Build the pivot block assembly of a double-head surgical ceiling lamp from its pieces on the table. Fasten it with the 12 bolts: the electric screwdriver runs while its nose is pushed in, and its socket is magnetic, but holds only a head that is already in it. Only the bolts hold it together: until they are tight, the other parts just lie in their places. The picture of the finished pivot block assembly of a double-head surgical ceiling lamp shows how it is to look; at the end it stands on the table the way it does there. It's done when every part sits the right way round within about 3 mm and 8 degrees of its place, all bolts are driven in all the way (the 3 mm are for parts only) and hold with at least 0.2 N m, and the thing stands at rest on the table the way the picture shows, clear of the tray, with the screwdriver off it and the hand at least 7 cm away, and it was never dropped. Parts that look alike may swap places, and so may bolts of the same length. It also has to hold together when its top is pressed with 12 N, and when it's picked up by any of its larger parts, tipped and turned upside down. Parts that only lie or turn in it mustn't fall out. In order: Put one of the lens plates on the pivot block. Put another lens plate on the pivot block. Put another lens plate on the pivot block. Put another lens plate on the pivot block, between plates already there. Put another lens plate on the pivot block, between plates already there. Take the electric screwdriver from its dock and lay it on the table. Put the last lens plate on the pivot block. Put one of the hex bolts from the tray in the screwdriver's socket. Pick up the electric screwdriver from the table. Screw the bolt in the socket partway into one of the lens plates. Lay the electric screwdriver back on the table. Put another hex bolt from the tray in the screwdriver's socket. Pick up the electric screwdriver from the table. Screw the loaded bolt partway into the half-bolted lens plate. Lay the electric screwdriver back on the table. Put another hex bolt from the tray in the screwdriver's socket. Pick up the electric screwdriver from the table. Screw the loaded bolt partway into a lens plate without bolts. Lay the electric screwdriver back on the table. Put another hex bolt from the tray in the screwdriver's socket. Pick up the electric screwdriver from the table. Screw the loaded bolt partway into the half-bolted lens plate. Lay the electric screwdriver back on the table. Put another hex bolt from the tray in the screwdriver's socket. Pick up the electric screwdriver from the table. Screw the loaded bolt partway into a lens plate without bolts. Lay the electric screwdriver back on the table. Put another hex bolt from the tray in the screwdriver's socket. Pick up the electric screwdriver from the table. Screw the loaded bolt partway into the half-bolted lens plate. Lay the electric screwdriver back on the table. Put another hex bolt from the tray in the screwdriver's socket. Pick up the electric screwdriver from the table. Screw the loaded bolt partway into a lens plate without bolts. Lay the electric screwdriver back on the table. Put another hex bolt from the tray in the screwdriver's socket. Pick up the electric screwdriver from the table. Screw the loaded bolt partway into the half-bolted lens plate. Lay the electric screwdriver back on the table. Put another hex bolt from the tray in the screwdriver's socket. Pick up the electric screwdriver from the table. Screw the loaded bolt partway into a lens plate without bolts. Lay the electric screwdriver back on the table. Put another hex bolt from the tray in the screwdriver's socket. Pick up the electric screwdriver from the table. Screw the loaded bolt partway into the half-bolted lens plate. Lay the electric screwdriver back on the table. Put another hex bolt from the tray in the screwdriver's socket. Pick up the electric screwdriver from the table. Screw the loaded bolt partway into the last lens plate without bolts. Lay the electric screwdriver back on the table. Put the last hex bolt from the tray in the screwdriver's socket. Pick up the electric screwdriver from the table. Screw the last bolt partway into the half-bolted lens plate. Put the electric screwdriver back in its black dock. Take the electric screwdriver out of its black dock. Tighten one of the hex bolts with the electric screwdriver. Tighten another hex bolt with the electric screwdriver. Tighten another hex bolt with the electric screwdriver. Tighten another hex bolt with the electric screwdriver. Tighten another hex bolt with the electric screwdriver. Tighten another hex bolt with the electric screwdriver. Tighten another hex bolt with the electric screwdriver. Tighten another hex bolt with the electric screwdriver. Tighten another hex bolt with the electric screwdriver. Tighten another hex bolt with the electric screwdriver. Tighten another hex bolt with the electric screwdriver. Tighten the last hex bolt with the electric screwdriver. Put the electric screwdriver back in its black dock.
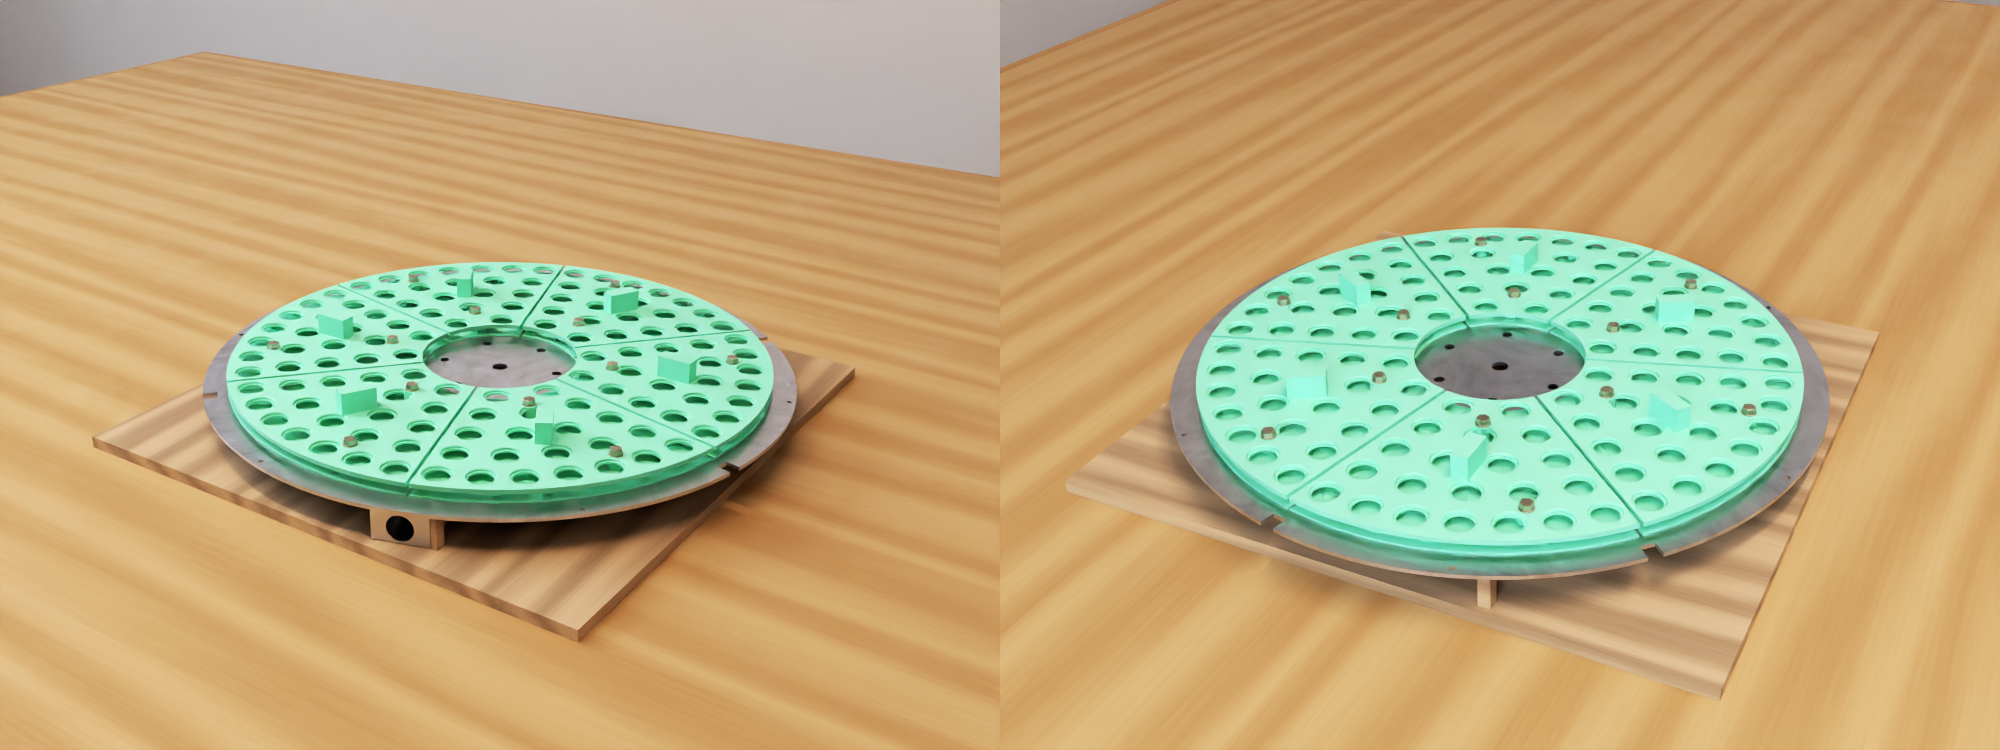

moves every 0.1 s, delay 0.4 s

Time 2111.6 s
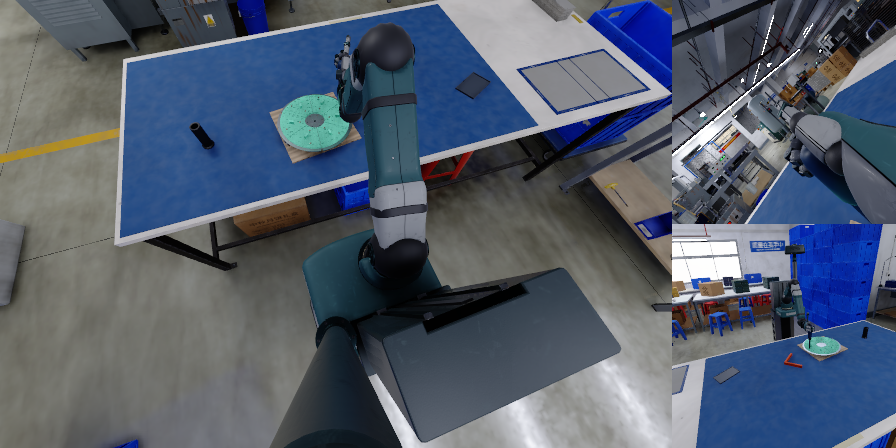C569 R496628458429497571571495571000t566595579i522543576m505542577e520563349

R500500500
R500495500
R501492499
R501491499
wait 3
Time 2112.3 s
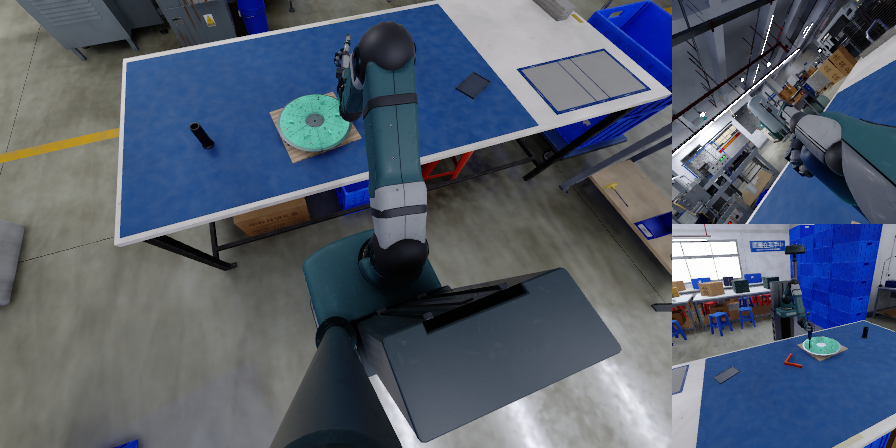C569 R496627458429497571571496571000t566595579i522542576m505542577e520562348

hold
hold
R500499500
hold
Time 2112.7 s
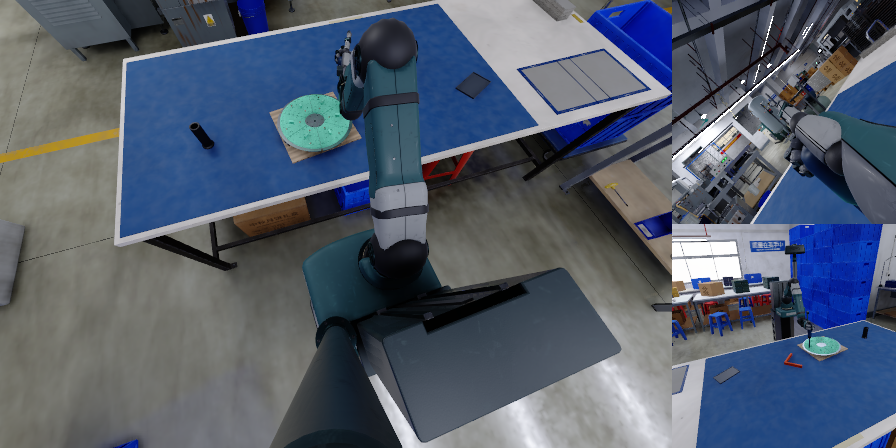C569 R496625458429496571571496571000t565595580i522542576m505542577e520561348

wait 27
R500498500
R500493500
R497489500
R488490500499498500500
R478494500499497500500
R471497501499496499500
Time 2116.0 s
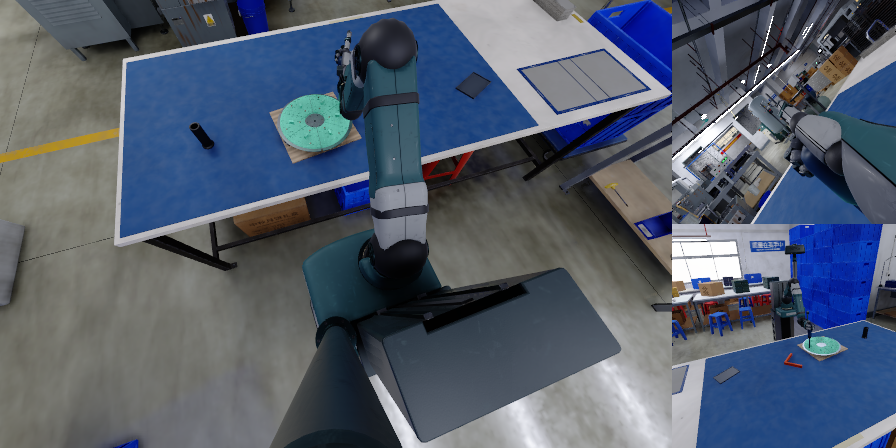C569 R496624458429495571571496571000t565595580i522542576m505542577e520561348

R466499501499495499500
R464500502499495500500
R465500501499495500500
R472502501499496500500
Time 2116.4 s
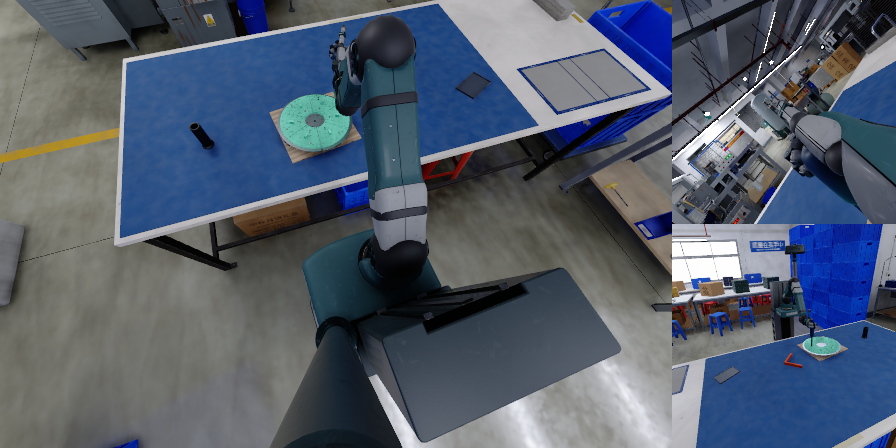C569 R490621458427495568568496573000t565595580i522542576m505542577e519559346

R481505500499497499500
R490508500
R496508499
R499505499500500500500
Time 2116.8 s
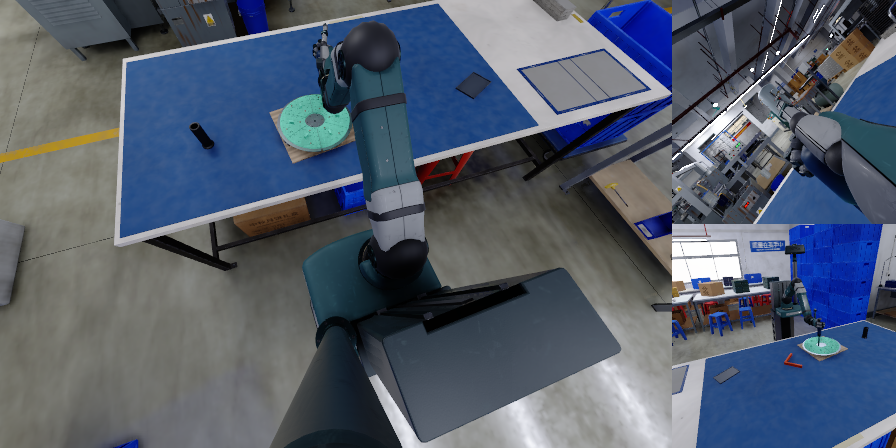C569 R476621459422496563563497578000t565595580i522542576m505542577e513561346

hold
hold
hold
hold
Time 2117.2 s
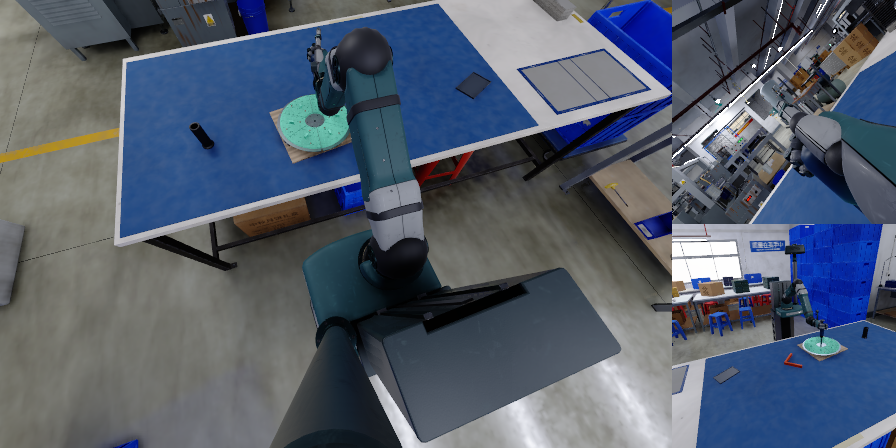C569 R472624459421496561561497579000t565595580i522542576m505542577e511564348

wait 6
R500501500
R500504500
R500506500
R500506499
R500507499
R500506500
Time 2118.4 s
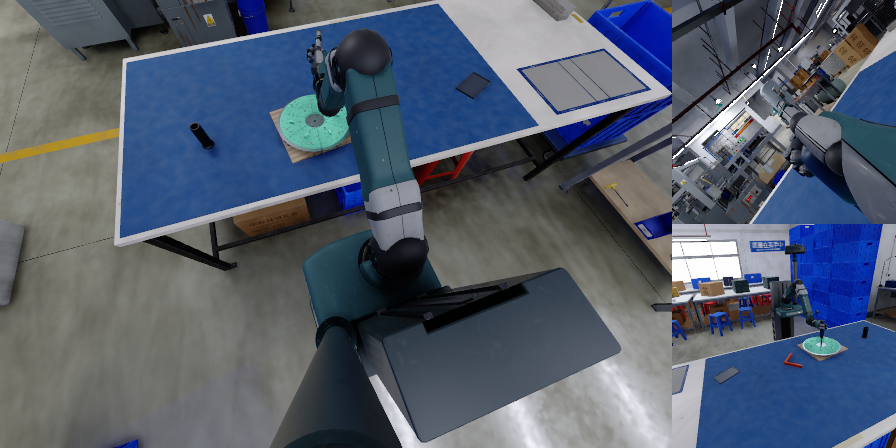C569 R472625459421496561561497579000t565595580i522542576m505542577e511564348

hold
R501505500
R501506500
hold
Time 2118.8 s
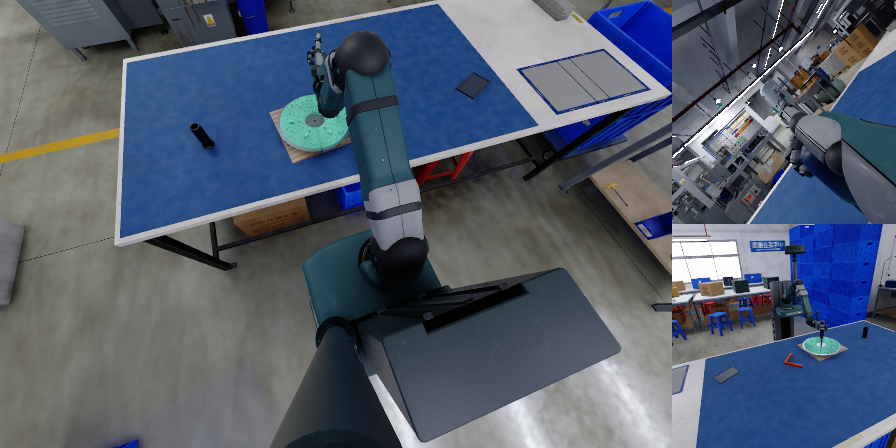C569 R472626459421497561561497579000t566595580i522543576m505542577e511565349

hold
R500505500
R500506500
hold
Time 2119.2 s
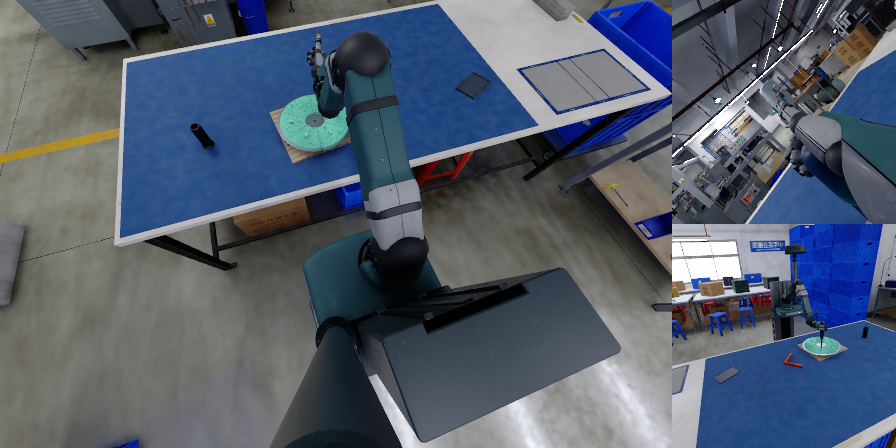C569 R472627459421497561561497579000t566595580i522543576m505542577e511566349

R501506499
hold
R501506500
R500506500
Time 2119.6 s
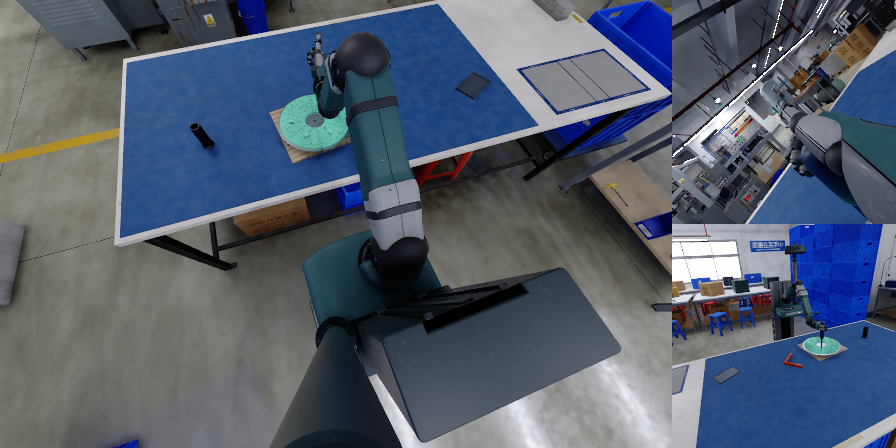C569 R472627459421497561561497579000t566595580i522543576m505542577e511566349

hold
R500506500
R501507500
hold
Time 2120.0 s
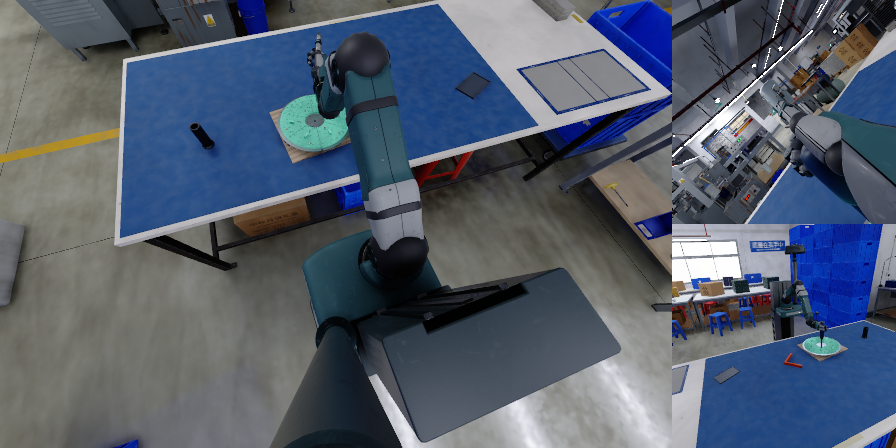C569 R472628459421497561561497579000t566595580i522543576m505542577e511566349

hold
hold
hold
hold
